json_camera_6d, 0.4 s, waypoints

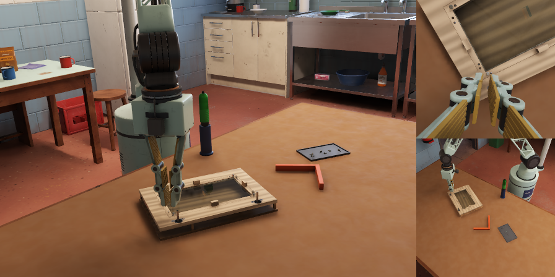R -91 136 1036, 4 95 32, 97 4 -24, 11. Base. Camera 574, -5 -94 -35
{"arm": {"position": [-0.091, 0.136, 1.036], "rotation": [0.243, -0.316, 0.917, 0.969, 0.038, -0.244], "gripper": 0.011}, "base": [0.000, 0.000, 0.000]}

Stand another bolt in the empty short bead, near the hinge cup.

{"arm": {"position": [0.019, 0.094, 1.001], "rotation": [-0.177, -0.247, 0.953, 0.980, 0.049, 0.195], "gripper": 0.011}, "base": [0.000, 0.000, 0.000]}
